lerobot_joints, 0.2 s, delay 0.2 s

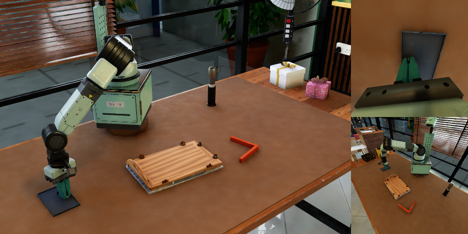R joints 71 72 -42 92 -113 -44 -116, -82 -536 17, 1 0 -100, -50 -87 0, 6. Camera 485 -1601 875, -14 88 -45, 99 15 -2
{"j1.pos": 71.0, "j2.pos": 72.5, "j3.pos": -42.2, "j4.pos": 92.5, "j5.pos": -112.8, "j6.pos": -44.2, "j7.pos": -116.0, "grip.pos": 7}

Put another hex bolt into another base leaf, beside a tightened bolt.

{"j1.pos": 69.1, "j2.pos": 69.3, "j3.pos": -43.4, "j4.pos": 95.5, "j5.pos": -113.9, "j6.pos": -44.9, "j7.pos": -115.7, "grip.pos": 4}
